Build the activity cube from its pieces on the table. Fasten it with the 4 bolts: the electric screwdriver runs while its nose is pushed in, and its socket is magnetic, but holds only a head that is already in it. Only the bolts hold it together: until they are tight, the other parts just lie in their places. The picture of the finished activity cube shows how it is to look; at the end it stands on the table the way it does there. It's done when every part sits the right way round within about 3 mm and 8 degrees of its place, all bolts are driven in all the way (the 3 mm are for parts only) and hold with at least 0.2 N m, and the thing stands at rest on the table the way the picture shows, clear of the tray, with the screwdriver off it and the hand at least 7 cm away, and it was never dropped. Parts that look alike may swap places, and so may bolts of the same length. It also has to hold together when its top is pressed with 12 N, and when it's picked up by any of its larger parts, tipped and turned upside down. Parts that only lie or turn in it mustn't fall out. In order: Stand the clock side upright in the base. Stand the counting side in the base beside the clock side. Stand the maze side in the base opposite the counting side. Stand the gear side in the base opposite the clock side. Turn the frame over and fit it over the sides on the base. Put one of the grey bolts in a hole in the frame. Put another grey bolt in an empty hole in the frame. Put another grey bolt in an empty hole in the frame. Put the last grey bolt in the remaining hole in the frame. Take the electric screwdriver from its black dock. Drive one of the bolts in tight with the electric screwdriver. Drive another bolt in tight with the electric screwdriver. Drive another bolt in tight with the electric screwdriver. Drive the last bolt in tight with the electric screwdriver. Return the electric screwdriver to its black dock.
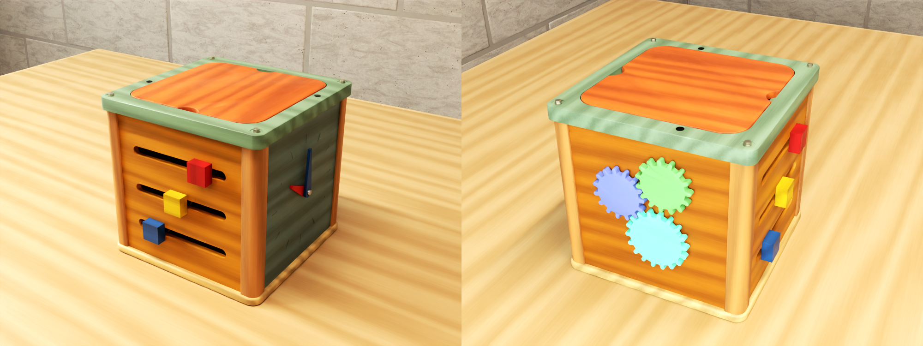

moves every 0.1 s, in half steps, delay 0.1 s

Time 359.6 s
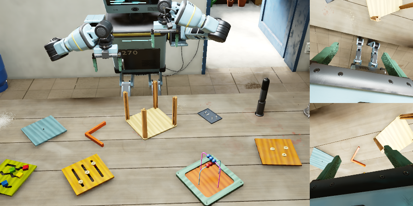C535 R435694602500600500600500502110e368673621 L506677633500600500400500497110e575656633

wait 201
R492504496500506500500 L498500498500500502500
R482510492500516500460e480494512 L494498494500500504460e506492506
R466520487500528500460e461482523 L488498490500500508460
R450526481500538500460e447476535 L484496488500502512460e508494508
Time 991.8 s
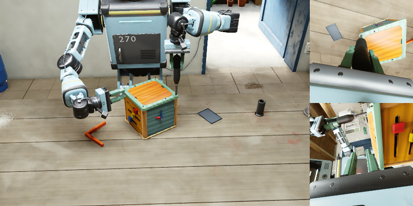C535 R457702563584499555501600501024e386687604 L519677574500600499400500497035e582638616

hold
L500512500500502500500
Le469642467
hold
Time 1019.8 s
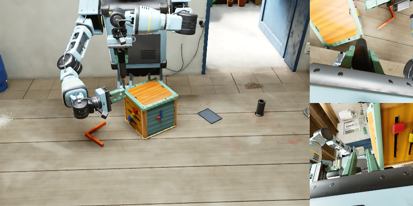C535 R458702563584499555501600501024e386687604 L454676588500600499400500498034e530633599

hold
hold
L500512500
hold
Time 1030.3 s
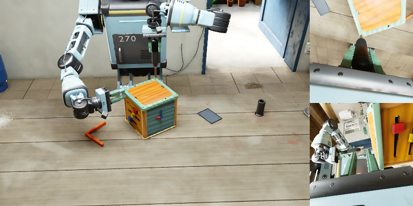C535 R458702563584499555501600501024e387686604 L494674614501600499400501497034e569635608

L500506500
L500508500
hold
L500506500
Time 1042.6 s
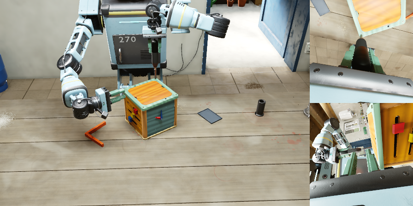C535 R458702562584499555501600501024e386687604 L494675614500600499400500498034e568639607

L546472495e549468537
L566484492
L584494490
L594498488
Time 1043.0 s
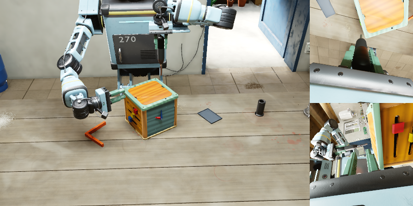C535 R457703563584499555501600501024e386688604 L503670612500600499400500498034e578633614

L596508490
L594510490
L594512490e564524578
L596516490
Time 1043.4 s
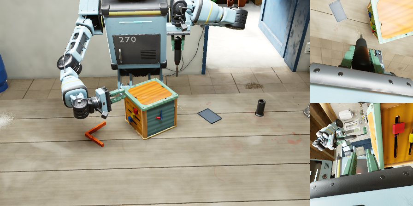C535 R458702563584499555501600501024e386687604 L524671610500600499400500498034e595640629

L596520490
L596520490
L596520488
L596520488
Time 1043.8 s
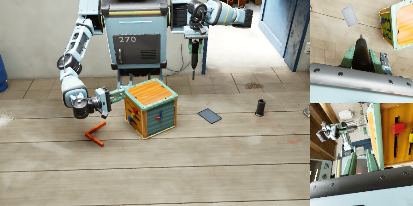C535 R458702563584499554501600501024e386687604 L543675608500600499400500498034e607646647

L596520488
L594524488
L594524490
L594522490
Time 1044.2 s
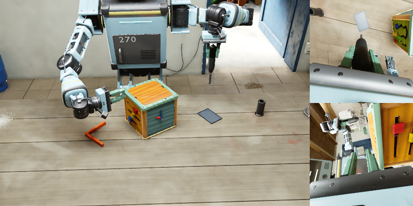C535 R458702563584499554501600501024e386687604 L567680605500600499400500498034e612649663

L596522490
L598524490
L596522488
L596520486
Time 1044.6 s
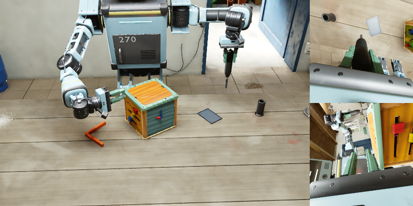C535 R458702563584499554501600501024e386687604 L588686604500600499400500498034e614650674

L594518484
L594520484
L592522484
L592524486
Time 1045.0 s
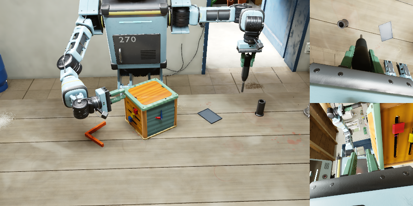C535 R458702563584499555501600501024e386687604 L610691601500600499400500498034e614650677

L584522488
L574520490
L556516489
L536510491
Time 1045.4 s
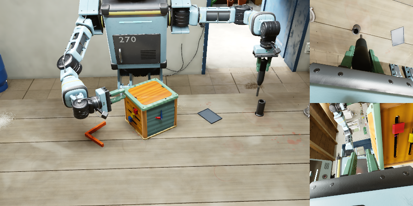C535 R458702563584499555501600501024e386687604 L627696599500600499400500498034e614651674

L520504494500500498500
hold
hold
L498496498
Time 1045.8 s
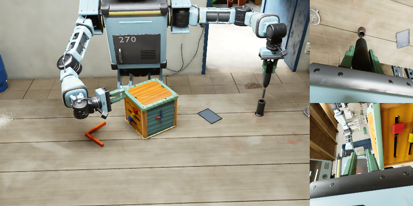C535 R458702562584499555501600501024e386687604 L635698598501600499400501498034e614652672

hold
hold
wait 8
L500502500
L500506500
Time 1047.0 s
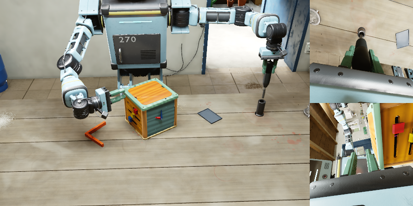C535 R458702563584499555501600501024e386687604 L634698598501600499400501498034e614652672

L500516500
L500524500
L500534500500500502500
L500542500
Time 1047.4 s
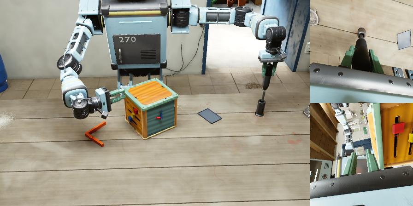C535 R458702563584499555501600501024e386687604 L634703598501600499400501498034e614652672

L500546500
L500548500
L498544500
L498540500
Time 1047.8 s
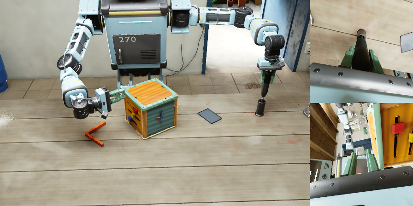C535 R458702563584499555501600501024e386687604 L635714597500600499400500498034e614653672

L500530502
L500516502
L500506500
hold
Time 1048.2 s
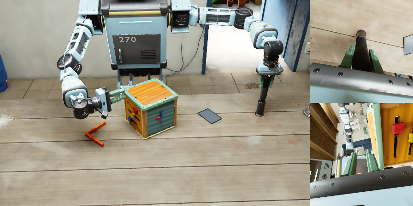C535 R458702563584499555501600501024e386687604 L634720598500600499400500498034e614654671

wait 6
L498498500
L498502500
L500504502
L500506502
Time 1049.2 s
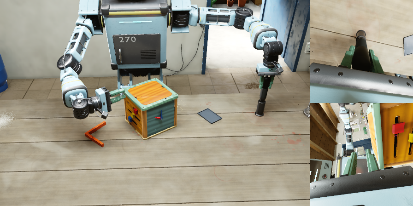C535 R458702563584499555501600501024e386687604 L634720597500600499400500498034e614654671

L500506502
L500508500
L500506500
L500506502
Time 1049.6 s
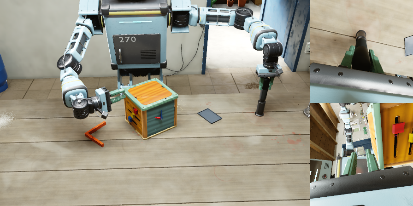C535 R458702563584499555501600501024e386687604 L634722598500600499400500498034e614655671

L500504502
L498504500
L500498500
hold
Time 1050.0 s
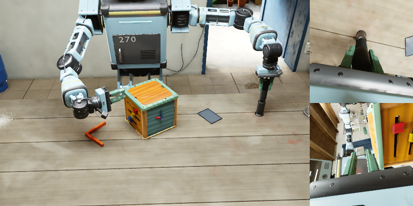C535 R457702563584499555501600501024e386687604 L634723598500600499400500498034e614655671

hold
hold
hold
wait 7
L498498500500500500524
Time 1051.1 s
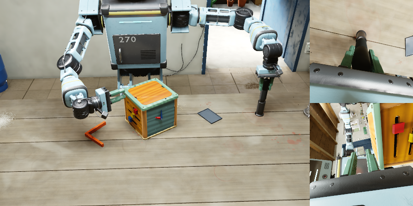C535 R458702563584499555501600501024e386687604 L634723598500600499400500498034e614655671

L498500500
hold
hold
hold
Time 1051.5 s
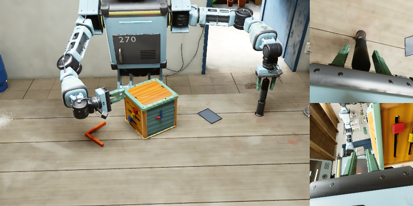C535 R457702563584499555501600501024e386687604 L634723598500600499400500498058e614655671

hold
L500498500
L500490500
L500478500
L500460500
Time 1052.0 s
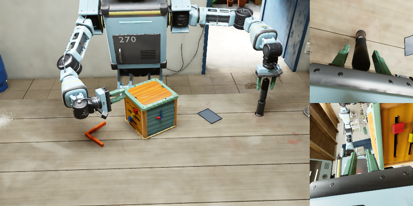C535 R458702563584499555501600501024e386687604 L634722598500600499400500498058e614655671

L500444500
L498434500
L498428500
L500430500
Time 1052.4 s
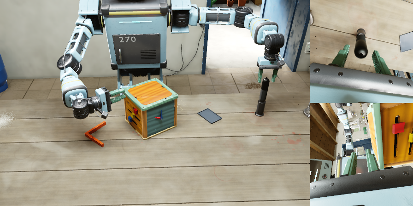C535 R457702563584499555501600501024e386687604 L634709598500600499400500498058e614653672

L502440500
L500454500
L500470500
L500484500
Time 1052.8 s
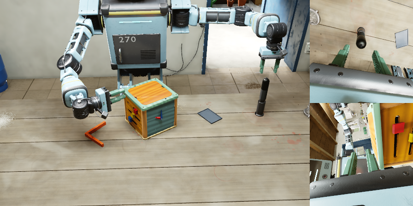C535 R457702563584499555501600501024e386687604 L634697598500600499400500498058e614652672

L500494500
hold
hold
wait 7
R496496504498500504500
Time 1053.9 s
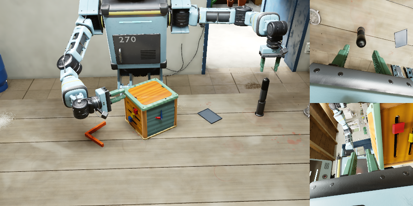C535 R457702563584499555501600501024e386687604 L634696598500600499400500498058e614652672

R490490512496500510500
R477482521492500520500
R469474533487500528500
R459466541485502536500
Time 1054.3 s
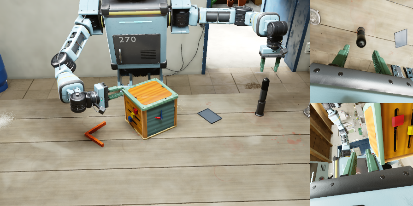C535 R454699566583511554490599496024e379685605 L634696598500600499400500498058e614652672

R453464545483502542500
R453462543483502540500
R459466537485502536500
R469476527489502526500
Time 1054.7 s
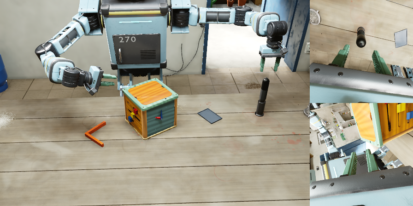C535 R444691576577541550462591484024e359674610 L634695598500600499400500498058e614652672

R480484518492502518500
R490492510496500510500
hold
hold
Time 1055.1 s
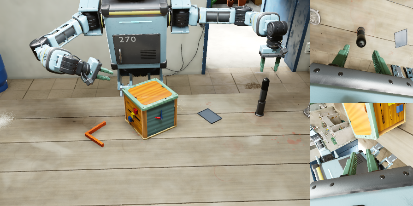C535 R441688579572552546451585480024e353668613 L634696598500600499400500498058e614652672

hold
hold
hold
hold
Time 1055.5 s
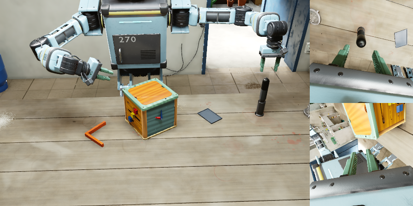C535 R441688579572552547451585480024e353668613 L634696598500600499400500498058e614652672

hold
hold
hold
hold
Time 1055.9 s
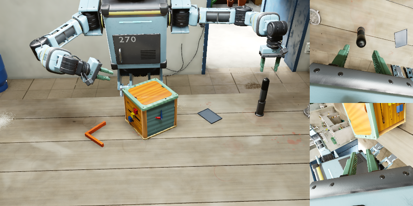C535 R441688579572552547451585480024e353668613 L634696598500600499400500498058e614652672

done
